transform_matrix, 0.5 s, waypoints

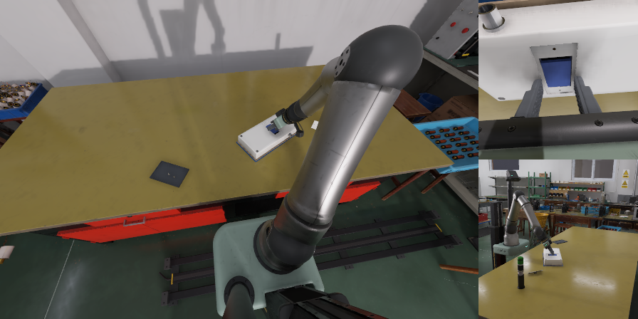R 554 -124 68, 48 26 -84, -48 88 0, 42. Base. Camera 2 139 643, 55 -9 -83, -16 -99 0
matrix: -0.735 -0.483 0.476 0.554 -0.406 0.876 0.262 -0.124 -0.543 -0.001 -0.840 0.068; gripper: 0.042
base: 0.000 0.000 0.000

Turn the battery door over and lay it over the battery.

matrix: -0.735 -0.483 0.476 0.555 -0.406 0.876 0.262 -0.123 -0.543 -0.001 -0.839 0.237
